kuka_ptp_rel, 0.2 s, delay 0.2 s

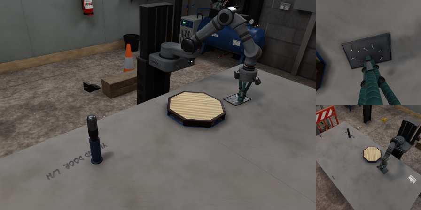R joints -11 1 38 102 -12 47 154, 589 93 14, -1 0 -100, -41 91 0, 6. Torso joints 642. Base. Camera 1182 -1118 715, -63 58 -52, 66 75 4

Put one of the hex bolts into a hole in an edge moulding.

PTP_REL {A1 0.03, A2 -0.08, A3 0.02, A4 0.01, A5 0.08, A6 -0.08, A7 -0.35}
GRIP(8.6)
